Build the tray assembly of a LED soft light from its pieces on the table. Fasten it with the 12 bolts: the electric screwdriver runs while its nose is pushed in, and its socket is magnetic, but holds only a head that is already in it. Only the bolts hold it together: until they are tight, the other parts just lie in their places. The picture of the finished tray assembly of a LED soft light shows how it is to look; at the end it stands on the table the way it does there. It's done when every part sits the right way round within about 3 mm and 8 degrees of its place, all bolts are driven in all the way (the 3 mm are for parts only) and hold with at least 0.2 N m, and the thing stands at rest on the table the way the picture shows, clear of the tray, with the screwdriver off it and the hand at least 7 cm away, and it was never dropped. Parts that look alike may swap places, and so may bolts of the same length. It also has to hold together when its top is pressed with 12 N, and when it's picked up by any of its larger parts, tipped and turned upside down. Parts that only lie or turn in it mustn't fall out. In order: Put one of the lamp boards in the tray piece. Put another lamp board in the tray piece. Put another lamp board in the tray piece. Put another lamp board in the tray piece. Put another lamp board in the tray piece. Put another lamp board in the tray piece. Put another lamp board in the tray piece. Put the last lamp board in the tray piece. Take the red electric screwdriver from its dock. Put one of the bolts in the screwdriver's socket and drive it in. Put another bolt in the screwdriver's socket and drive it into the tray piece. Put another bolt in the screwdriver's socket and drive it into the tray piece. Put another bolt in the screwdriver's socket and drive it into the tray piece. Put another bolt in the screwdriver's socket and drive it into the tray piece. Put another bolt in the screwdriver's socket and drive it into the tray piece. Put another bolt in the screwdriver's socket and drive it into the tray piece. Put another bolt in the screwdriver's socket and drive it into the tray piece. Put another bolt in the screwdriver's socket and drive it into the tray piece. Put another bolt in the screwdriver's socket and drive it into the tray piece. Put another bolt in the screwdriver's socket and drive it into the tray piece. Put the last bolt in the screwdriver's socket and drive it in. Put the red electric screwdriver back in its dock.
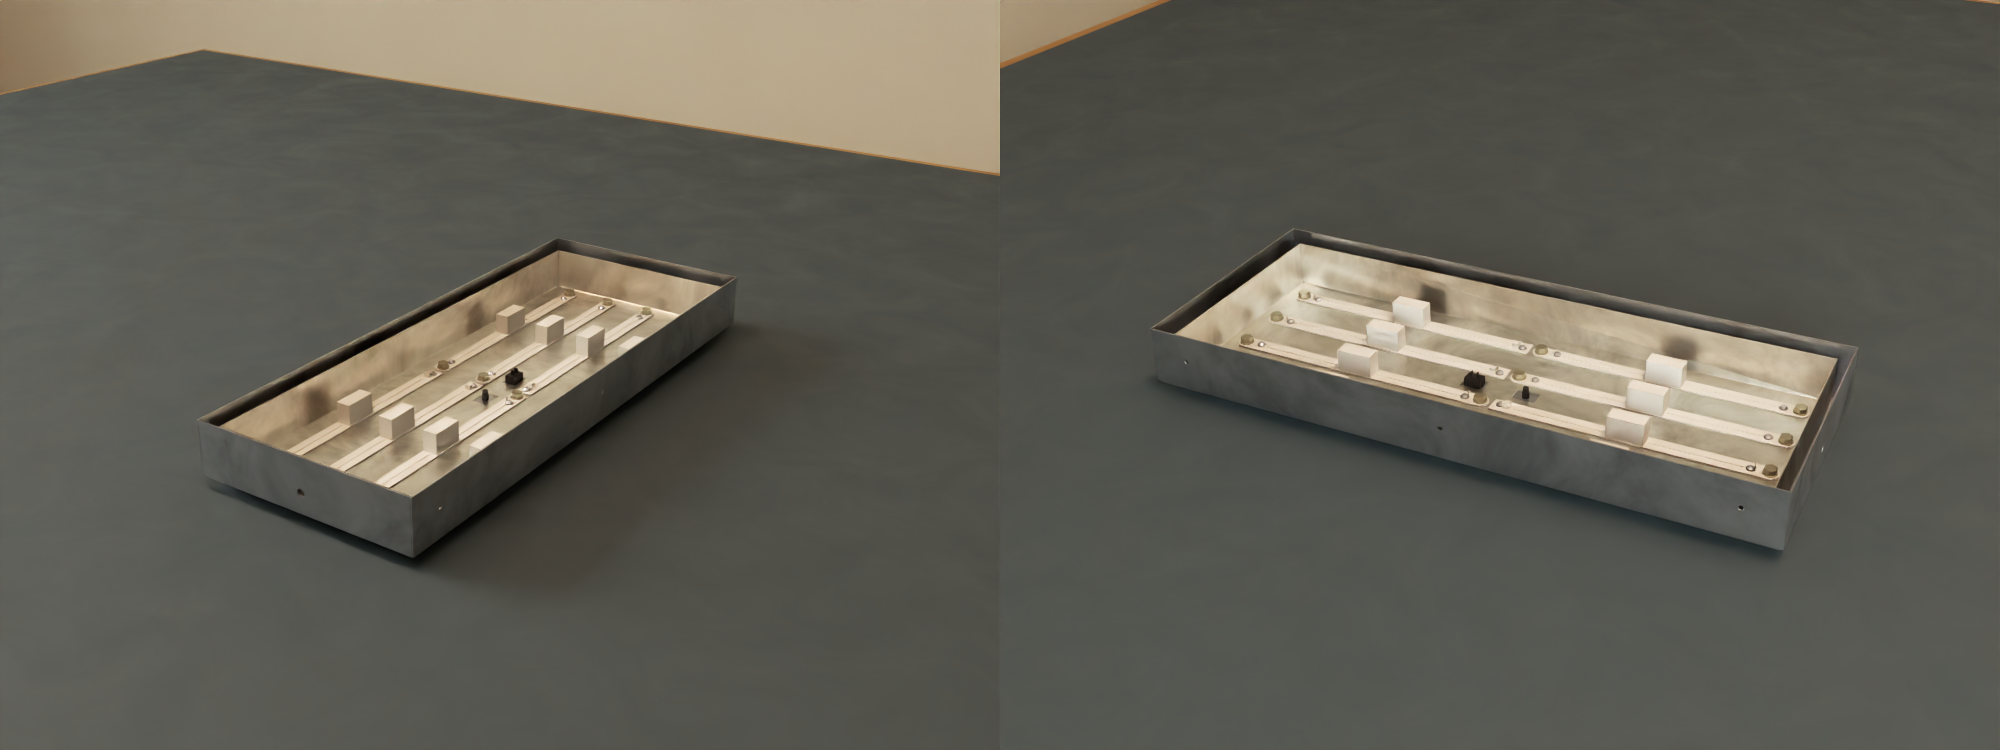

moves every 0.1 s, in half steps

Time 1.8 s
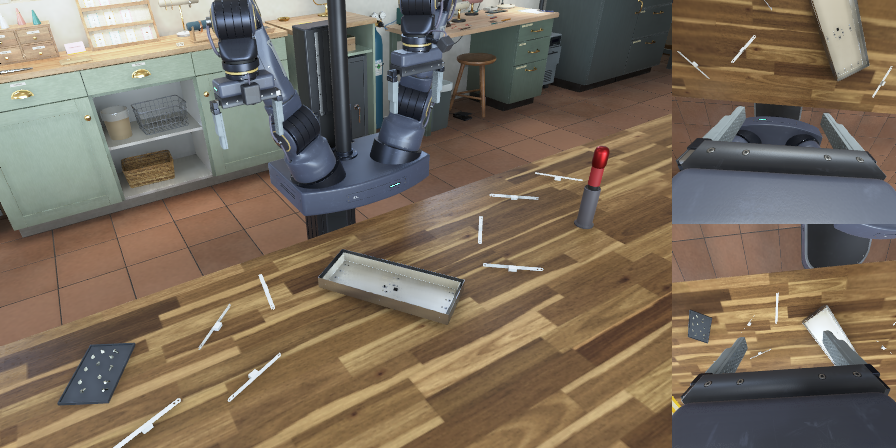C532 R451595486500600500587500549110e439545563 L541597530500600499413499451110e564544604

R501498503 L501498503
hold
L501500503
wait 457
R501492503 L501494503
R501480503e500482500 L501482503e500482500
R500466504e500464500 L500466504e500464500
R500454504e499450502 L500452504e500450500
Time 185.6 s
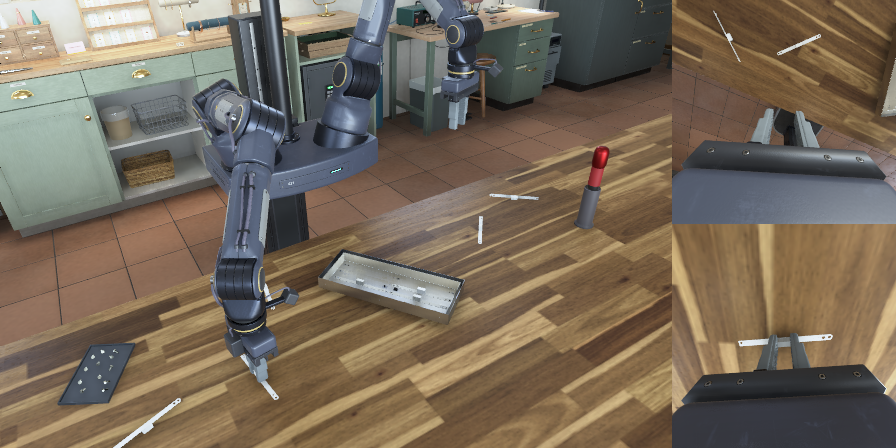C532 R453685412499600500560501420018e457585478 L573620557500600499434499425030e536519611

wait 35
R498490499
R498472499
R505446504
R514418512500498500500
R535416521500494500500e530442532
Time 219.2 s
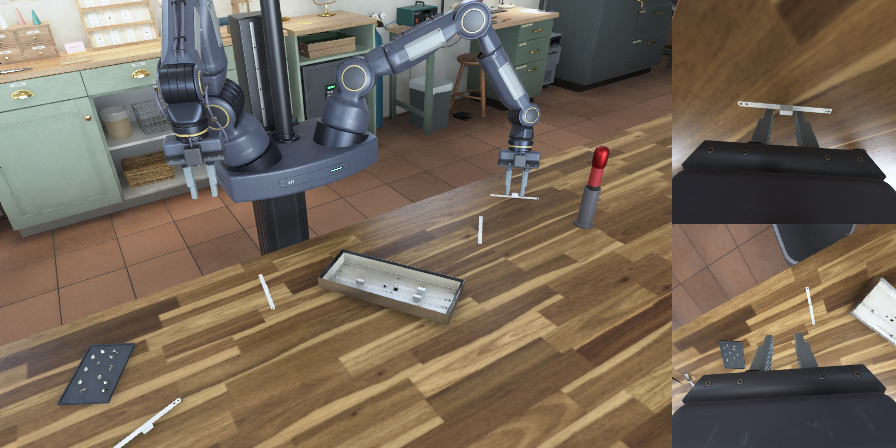C532 R424620475499600499599501516031e418514537 L623683572494596474597499475030e585562596

L500498506543500489500
L500496506537500489500
L500498506523500492500
hold
L498498504502500501500
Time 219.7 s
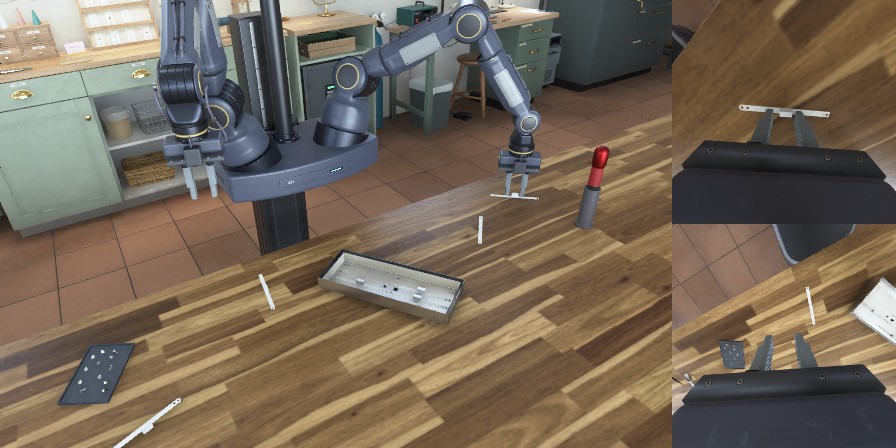C532 R424620475499600499599501516031e418514537 L623683573501600500597499475030e580559578

L497498501
hold
hold
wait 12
L499500502
L503504503
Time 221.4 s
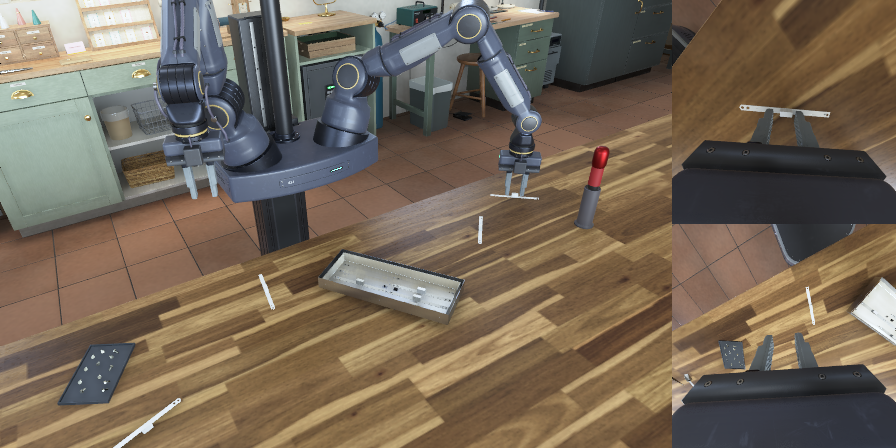C532 R424620475499600499599501516031e418514537 L623683573500600500597500475030e580560578

L504506506
L503506503500502500500
L502506501
hold
hold
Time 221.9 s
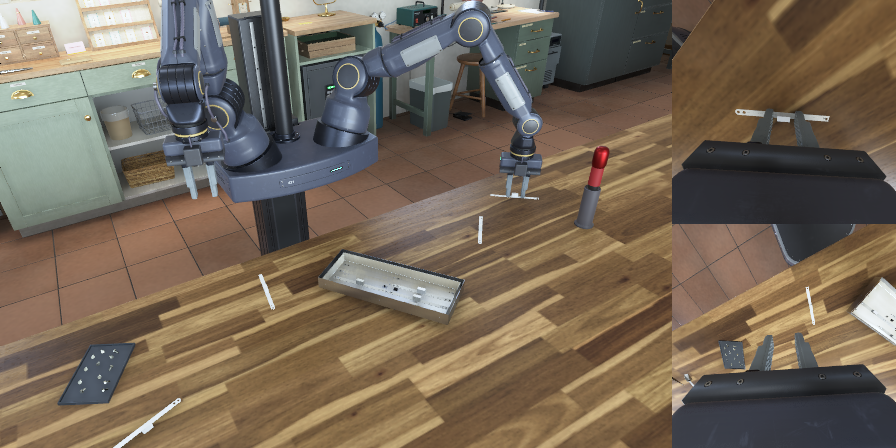C532 R424620475499600499599501516031e418514537 L624685573500600500597500474030e581562578

L497498501500500500496
hold
hold
L497498501500500500496
L497498501500500500496
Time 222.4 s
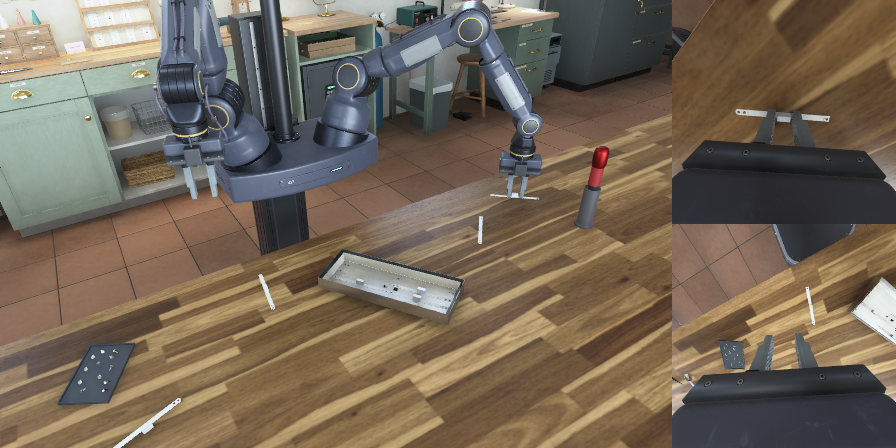C532 R424620475499600499599501516031e418514537 L624685573500600500597500474022e581562578

L499498502501500498496
L500498500501500498496
L498496499500500500496
L498498499498500499496
hold
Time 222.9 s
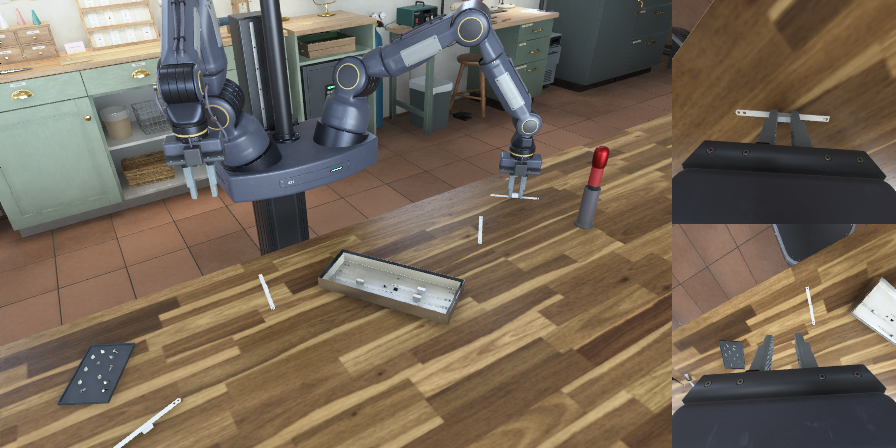C532 R424620475499600499599501516031e418514537 L624685573501600500597499474018e581561578

L499498502500500500496
hold
hold
L497498501
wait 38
L499492502
L499474502
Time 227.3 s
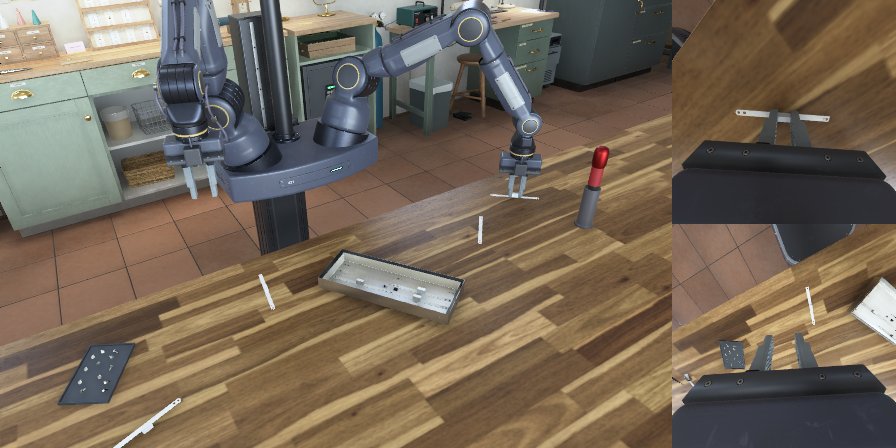C532 R424620475499600499599501516031e418514537 L624684573501600500597500474017e581561578

L496452498
L485428490
L469420476
L442438457500502500500
L424466443502504501500
